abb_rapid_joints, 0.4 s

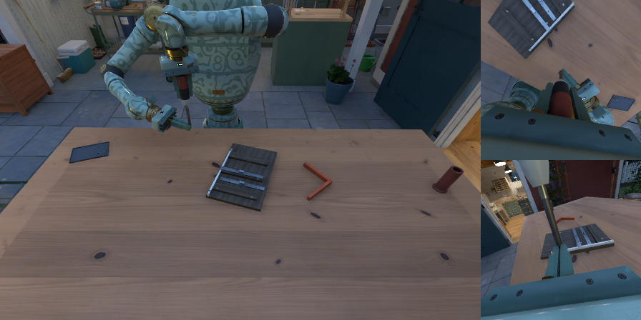R joints 30 51 -46 109 -68 38 -86, 449 -98 154, 26 94 -22, 96 -27 0, 2. L joints 112 -4 -93 76 140 -109 -46, 453 -88 297, 0 0 -100, 32 -95 0, 32. Torso joints 308. Base. Camera 1191 106 690, -72 0 -69, -1 100 1
T_ROB_R: MoveAbsJ [29.6,50.7,-45.6,108.5,-67.7,38.1,-86.4], vmax, fine, tool0;
T_ROB_R: g_MoveTo 1.6;
T_ROB_L: MoveAbsJ [112.3,-4.1,-93.0,75.7,139.5,-109.3,-46.4], vmax, fine, tool0;
T_ROB_L: g_MoveTo 31.5;
Set_torso [308.0];
Set_base [0.0,0.0,0.0];

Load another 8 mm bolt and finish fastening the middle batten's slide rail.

T_ROB_R: MoveAbsJ [29.5,50.7,-45.4,108.5,-67.5,38.3,-86.7], vmax, fine, tool0;
T_ROB_R: g_MoveTo 0.3;
T_ROB_L: MoveAbsJ [112.5,-3.5,-93.3,76.8,139.3,-108.3,-43.4], vmax, fine, tool0;
T_ROB_L: g_MoveTo 21.6;
Set_base [-0.2,-0.2,0.0];
